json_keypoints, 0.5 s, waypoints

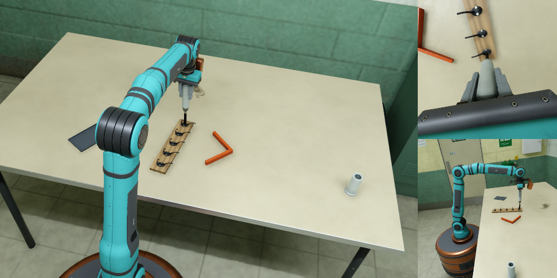R 704 242 170, -1 0 -100, -29 96 0, 30. Base. Camera -300 -555 1199, 59 39 -71, 60 -80 5
{"arm": {"points": [705.5, 242.9, 289.7, 711.4, 218.7, 169.8, 696.7, 266.3, 169.7]}, "base": [0.0, 0.0, 0.000]}

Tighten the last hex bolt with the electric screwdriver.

{"arm": {"points": [790.4, 270.5, 272.9, 755.6, 247.8, 159.8, 749.3, 268.1, 159.6]}}
